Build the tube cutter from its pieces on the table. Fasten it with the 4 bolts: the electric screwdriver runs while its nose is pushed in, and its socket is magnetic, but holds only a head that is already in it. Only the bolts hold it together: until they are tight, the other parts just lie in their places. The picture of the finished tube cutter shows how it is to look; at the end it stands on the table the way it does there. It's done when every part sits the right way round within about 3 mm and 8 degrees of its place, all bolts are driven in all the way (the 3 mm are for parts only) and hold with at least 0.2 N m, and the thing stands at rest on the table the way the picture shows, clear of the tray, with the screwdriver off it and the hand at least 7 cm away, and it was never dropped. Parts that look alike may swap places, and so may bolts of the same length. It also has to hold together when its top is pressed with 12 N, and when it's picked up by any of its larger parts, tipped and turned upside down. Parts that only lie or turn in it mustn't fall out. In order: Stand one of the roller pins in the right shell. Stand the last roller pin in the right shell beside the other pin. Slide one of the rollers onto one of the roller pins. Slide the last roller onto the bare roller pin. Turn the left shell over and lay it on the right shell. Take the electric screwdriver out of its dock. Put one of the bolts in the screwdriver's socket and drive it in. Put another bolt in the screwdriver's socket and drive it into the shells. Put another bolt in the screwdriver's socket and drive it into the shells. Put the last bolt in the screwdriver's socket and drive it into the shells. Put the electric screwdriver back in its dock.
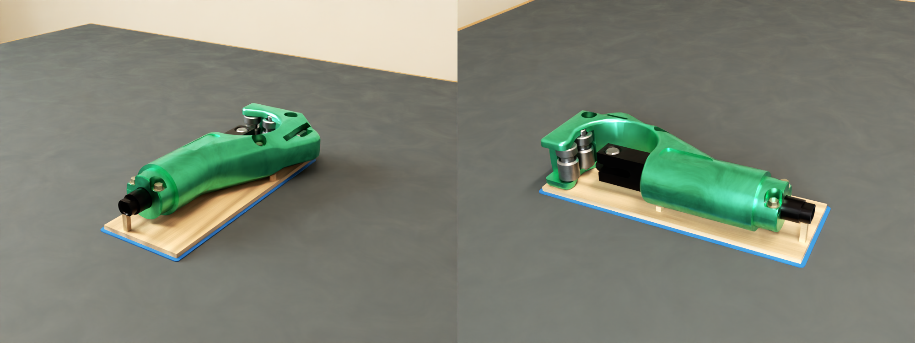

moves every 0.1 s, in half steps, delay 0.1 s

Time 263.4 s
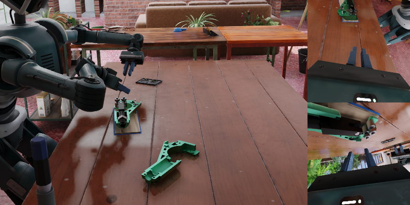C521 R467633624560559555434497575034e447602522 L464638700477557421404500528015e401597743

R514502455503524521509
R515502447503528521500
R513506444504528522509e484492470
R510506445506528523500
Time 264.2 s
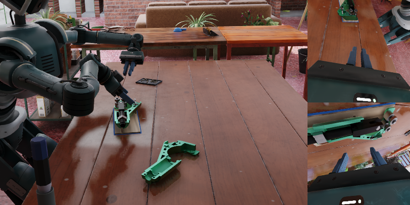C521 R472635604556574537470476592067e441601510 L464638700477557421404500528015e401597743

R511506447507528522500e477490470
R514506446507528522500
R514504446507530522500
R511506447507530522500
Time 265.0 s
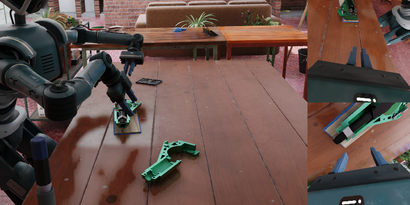C521 R476637582544586526518463591070e430599498 L464638700477557421404500528015e401597743

R513502448512528517500
R513502448511528519500
R512504450511528519500
R512502450511530519500
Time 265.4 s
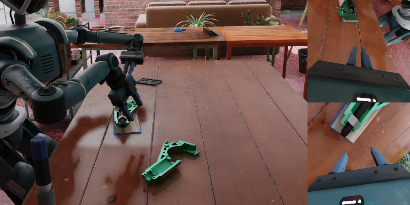C521 R478638571538589525541460582070e424599492 L464638700477557421404500528015e401597743

R511502452512530520500e477490484
R509502451513530518500
R510502449514530516500
R511502447514530516500
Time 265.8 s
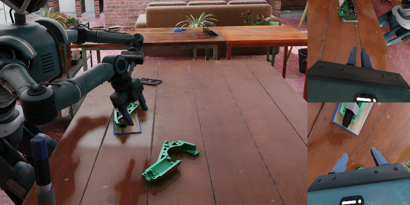C521 R480638561531592526563460567070e419597489 L464638700477557421404500528015e401596743

R513500448516528517500
R515500449517528515500
R515502447515530514500
R513502448515530514500
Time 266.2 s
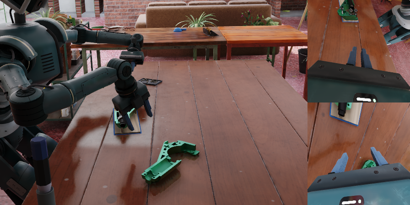C521 R482638551526592531580462547070e413597486 L464638700477557421404500528015e401596743

R511502447515530514500
R513500448515528514500
R515502449517528515500
R515502449518530514500
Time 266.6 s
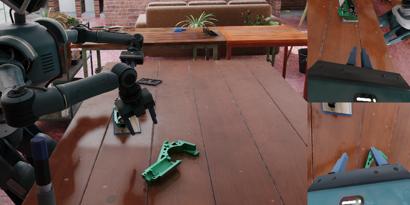C521 R485638540523591535591467525070e409596483 L464638700477557421404500528015e401596743

R515502449517530511500
R515502449517530511500
R515502449520530510500
R514502446520530510500
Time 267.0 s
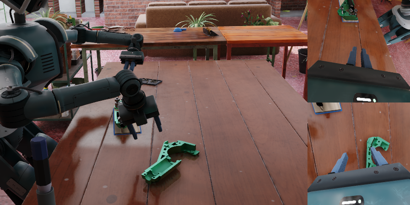C521 R488639530523588542597474500070e406596482 L464638700477557421404500528015e401596743

R515500447520528510500
R515500449520528510500
R515502449518528509500
R515500449519528507500
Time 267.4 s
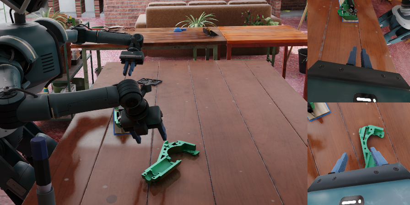C521 R491639520527583549596483477070e403596481 L464638700477557421404500528015e401596743

R515498449521528506500
R516496450520530505500
R515496452520530505500
R515496458516524504500
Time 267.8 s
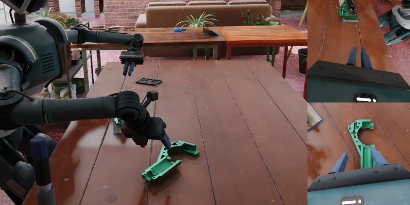C521 R494638509533577555589493456070e402597481 L464638700477557421404500528015e401596743

R512498463514520503500
R510500476511514501500
R506502483506510501500
hold
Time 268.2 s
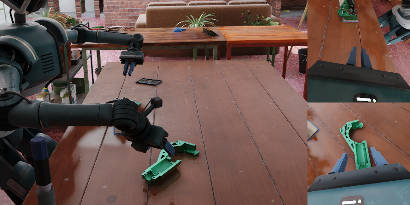C521 R497638502540572557582500442070e402597481 L464638700477557421404500528015e401596743

hold
hold
hold
hold
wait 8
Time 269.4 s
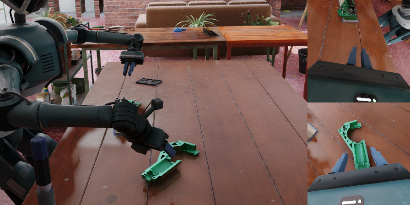C521 R497638501541571557580501441070e402597481 L464638700477557421404500528015e401596743

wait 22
R503508499
R503518499
R503534499
R503546499
R504554502
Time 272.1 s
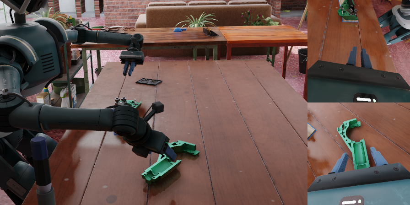C521 R498641501541571557581501441070e402599481 L464638700477557421404500528015e401596743

R503550504
R501538503
R500526500
R501514498
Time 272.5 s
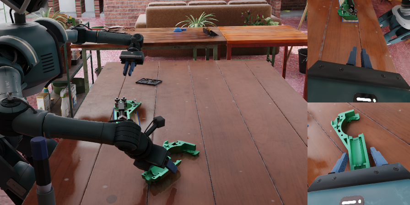C521 R498651501541571557581501441070e404602482 L464638700477557421404500528015e401596743

R501508498
hold
hold
hold
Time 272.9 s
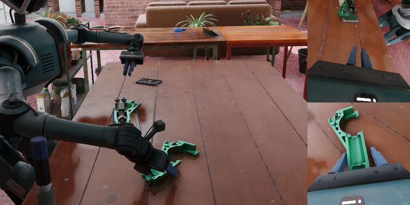C521 R499653501541571557580501441070e404603483 L464638700477557421404500528015e401596743

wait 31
R500496500
R500488500
R501474498
R500460496
R500450496
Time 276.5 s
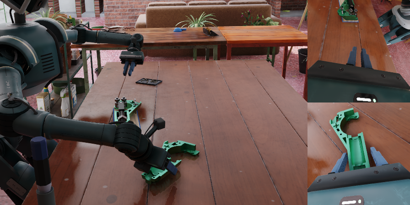C521 R499651501541571557581501441070e404602483 L464638700477557421404500528015e401596743

R500446496
R501450498
R500464500
R499482502
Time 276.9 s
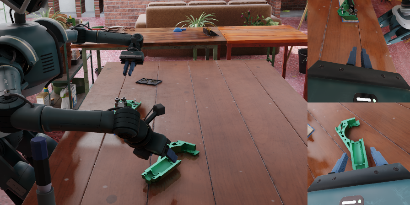C521 R499640500541571557580501441070e403599482 L464638700477557421404500528015e401596743

R500492500
R500498500
hold
hold
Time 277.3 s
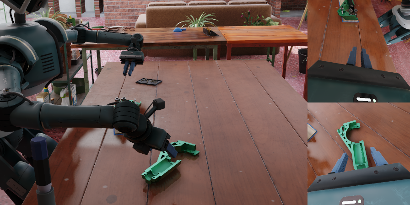C521 R498638500541571557580501441070e403598482 L464638700477557421404500528015e401596743

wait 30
R500504500
R501510503501500498500
R499522506
R499536511
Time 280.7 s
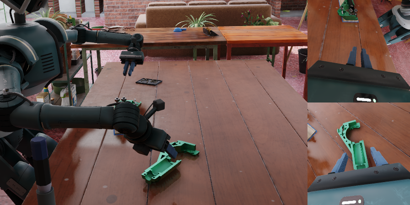C521 R499639500541571557580501441070e403598482 L464638700477557421404500528015e401596743

R499548511
R500548509e502508501
R499542506
R499532502
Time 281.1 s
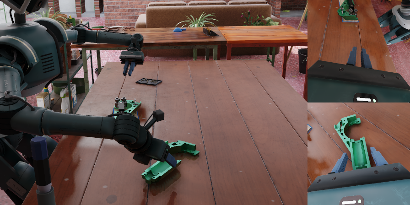C521 R498648502542571557581501441070e403600482 L464638700477557421404500528015e401597743

R497524501
R500516500
R500508500
R500504500
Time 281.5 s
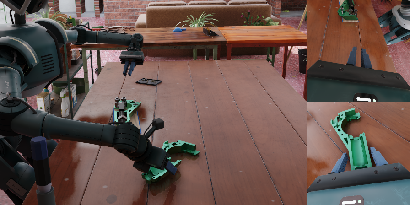C521 R498653503542571557580500441070e403602482 L464638700477557421404500528015e401597743

hold
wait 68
R500500500500500500460
R500500500500500500460
R500500500500500500460
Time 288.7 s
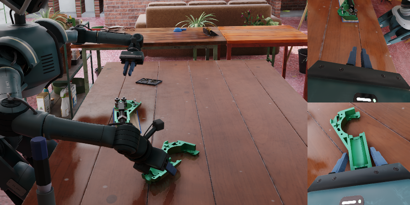C521 R498653503542571557580500441064e403602482 L464638700477557421404500528015e401597743

R500500500500500500460
R500500500500500500490
R500500500500500500490
R500498500500500500490 L501500498501500498504
R500494500496500503500 L503498495502502496500
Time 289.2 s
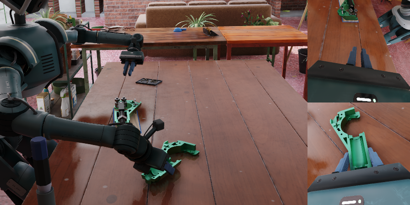C521 R498653503542571557580501441056e403602482 L464638700477557421404500528015e401597743

R499484497490500506500 L506494488506506492500
R496472494486500511500 L510490480509508487500
R494460490481498515500 L514484471512510481506
R492450489475498519500 L517480462514512476500
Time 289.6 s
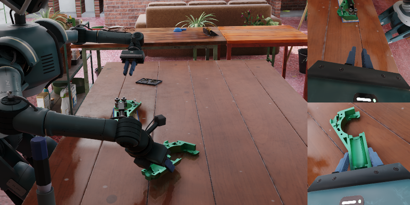C521 R498650502539576553580500440056e404600482 L465637698478561424405504531019e402597743

R496446491472500520500 L522480457514514471505
R494444490472500520500 L522480457515514470500
R490446488472500520500 L524478456514512469505
R489448490471500521500 L526478457513512471500
